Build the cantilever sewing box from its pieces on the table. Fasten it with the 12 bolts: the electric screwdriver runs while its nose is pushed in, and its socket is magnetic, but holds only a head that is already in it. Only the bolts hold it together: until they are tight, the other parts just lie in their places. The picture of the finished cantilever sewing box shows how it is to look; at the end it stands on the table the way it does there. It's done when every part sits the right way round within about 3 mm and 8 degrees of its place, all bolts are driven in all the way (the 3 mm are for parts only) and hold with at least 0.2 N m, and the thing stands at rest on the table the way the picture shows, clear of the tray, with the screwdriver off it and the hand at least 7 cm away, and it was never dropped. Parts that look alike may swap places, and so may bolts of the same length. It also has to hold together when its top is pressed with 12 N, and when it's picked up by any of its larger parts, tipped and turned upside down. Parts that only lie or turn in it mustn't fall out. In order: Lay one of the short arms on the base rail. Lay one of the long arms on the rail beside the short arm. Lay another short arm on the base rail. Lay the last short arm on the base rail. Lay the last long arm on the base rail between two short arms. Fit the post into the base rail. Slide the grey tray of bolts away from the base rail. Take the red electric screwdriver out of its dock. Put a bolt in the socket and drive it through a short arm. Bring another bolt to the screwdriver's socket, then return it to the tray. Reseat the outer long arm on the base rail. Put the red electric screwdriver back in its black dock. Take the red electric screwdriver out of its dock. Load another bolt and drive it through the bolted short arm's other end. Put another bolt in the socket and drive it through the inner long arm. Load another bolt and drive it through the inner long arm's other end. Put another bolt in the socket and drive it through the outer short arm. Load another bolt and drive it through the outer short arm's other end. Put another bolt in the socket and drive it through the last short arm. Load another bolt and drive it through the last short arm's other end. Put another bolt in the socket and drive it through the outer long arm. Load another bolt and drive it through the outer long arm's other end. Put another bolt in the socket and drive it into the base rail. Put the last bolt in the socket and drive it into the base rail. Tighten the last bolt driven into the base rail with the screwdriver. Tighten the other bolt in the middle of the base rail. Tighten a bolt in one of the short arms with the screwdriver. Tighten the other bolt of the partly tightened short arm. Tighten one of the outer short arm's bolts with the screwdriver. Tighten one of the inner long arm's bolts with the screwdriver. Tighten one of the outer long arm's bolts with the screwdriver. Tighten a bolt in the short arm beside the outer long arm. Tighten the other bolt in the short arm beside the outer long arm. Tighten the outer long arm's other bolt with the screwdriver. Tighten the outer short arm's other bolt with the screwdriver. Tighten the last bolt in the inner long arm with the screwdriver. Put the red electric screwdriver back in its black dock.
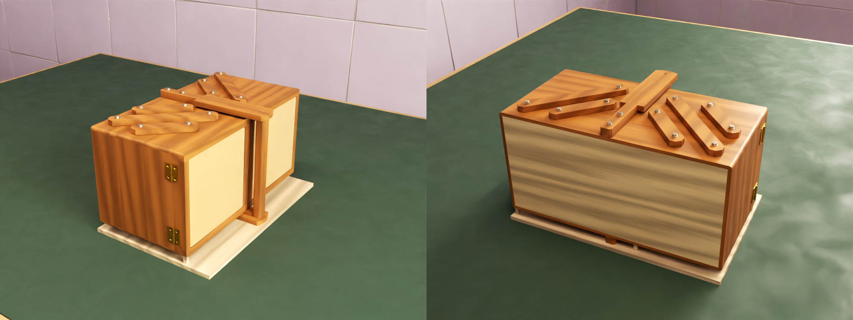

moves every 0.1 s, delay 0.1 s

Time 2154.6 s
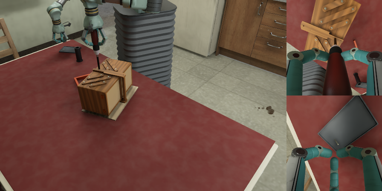C538 R343691669499599510512510401012t500486633i512507633m488507633e382601713 L439628519501600497414500448025t500522632i518491631m483492631e509577523

L502498502
L501499503m514510490
hold
hold
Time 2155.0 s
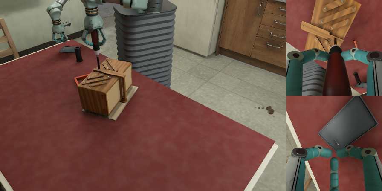C538 R343691669499599510512510401012t500486633i512507633m488507633e382601713 L439628519501600497414499448025t500523632i518491631m483492631e510577523

hold
hold
hold
hold
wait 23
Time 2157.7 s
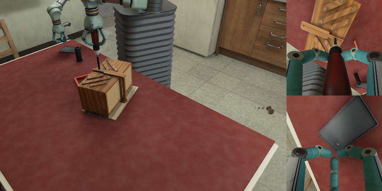C538 R343691669499599510512510401012t500486633i512507633m488507633e382601713 L439628520501600497414499448025t500523632i518491631m483492631e509577523

hold
hold
hold
hold
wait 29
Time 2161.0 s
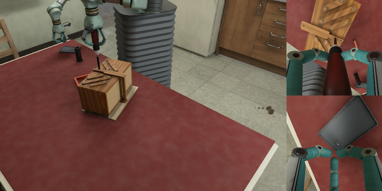C538 R343691669499599510512510401012t500486633i512507633m488507633e382601713 L439628520501600497414499448025t500523632i518491631m483492631e509577523

hold
hold
hold
Li482513484
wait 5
R501499501500499500500
R501499501499494500500
R501498501498489499500 L501500501
R501498500497482498500 L501501501
R500498499496478498500 L501503501
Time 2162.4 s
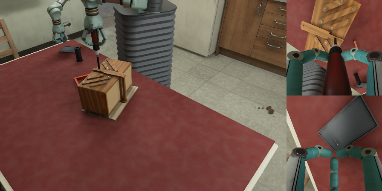C538 R343691669499600509518509402012t500486633i512507633m488507633e382601714 L439628520501600497414499448025t500523632i518491631m483492631e509577523

R500498498496475498500
R500499498495474498500 L501504501
R500498498495473498500
R500499499495474499500
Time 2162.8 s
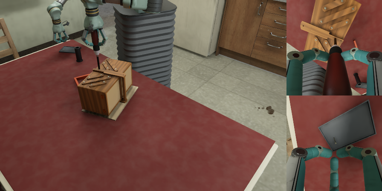C538 R342691668499600505542505410012t500486633i512507633m488507633e382601715 L439628520501600497414499448025t500522631i518491631m483492631e509577523

R500499499496476499500
R500499499497481499500
R501499499498488499500 L501502501
hold
